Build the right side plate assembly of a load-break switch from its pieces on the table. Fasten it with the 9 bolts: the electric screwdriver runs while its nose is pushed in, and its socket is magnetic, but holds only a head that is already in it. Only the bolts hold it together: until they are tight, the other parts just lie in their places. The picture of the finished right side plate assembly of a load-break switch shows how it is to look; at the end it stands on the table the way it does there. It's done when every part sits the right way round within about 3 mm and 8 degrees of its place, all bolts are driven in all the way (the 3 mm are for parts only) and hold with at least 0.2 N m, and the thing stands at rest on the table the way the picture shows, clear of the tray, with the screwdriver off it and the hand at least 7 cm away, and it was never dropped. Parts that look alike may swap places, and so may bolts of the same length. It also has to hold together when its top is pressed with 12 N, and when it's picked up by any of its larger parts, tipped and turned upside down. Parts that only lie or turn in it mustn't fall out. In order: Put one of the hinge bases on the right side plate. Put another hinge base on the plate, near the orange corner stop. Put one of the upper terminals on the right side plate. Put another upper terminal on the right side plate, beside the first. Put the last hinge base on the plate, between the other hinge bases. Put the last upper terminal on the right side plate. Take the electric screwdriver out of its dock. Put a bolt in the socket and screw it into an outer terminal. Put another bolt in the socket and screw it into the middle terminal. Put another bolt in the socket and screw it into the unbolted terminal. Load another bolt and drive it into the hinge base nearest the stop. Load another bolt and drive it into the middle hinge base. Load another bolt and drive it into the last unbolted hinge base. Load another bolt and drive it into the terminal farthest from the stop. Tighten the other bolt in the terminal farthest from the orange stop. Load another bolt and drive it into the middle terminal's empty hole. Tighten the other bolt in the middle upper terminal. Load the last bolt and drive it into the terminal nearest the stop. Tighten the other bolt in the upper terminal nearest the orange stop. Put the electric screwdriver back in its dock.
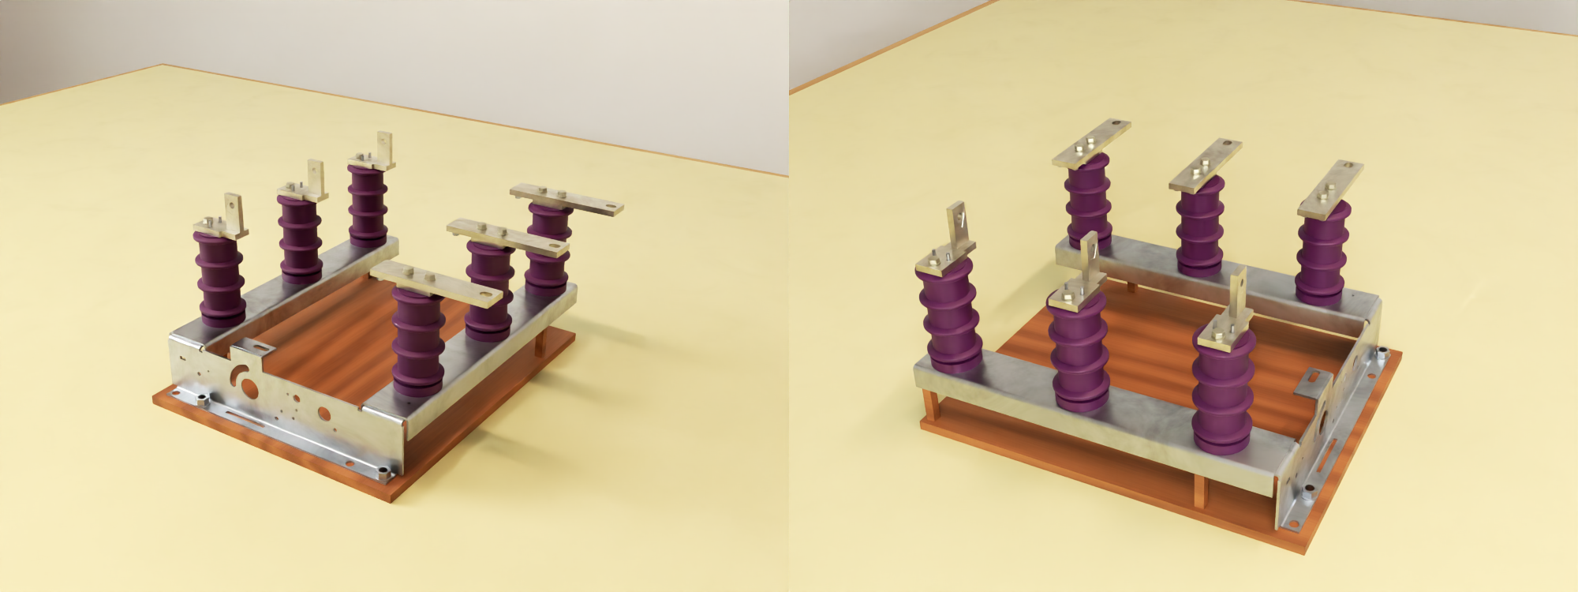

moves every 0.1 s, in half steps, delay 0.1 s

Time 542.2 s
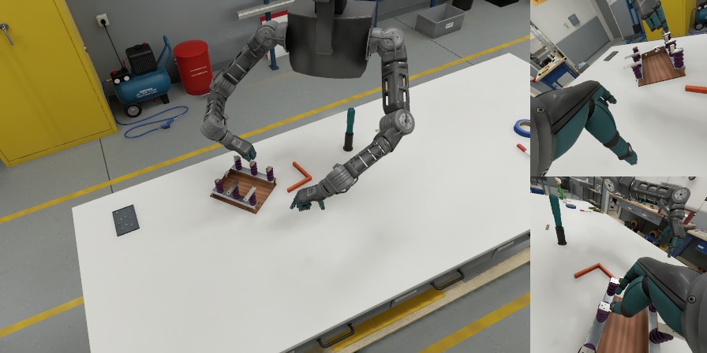C546 R456791565517595526586498449008t515531624i516564626m506544574r490540566e426755651 L513794492497600509600504494071t515512623i516396624m506457574r490460566e601745547

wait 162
B498498504
B492493515
B483485531
B474477546
B466472557
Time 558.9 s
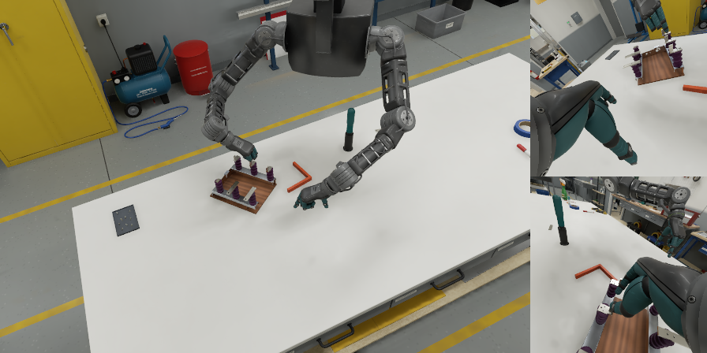C546 R458791565516595527588498453008t515531624i516564626m506544574r490540566e424755649 L518793495496600509600504499071t515512623i516396624m506457574r490460566e603745554

B460470565
B456470569
B456473568
B459477562
B464483553
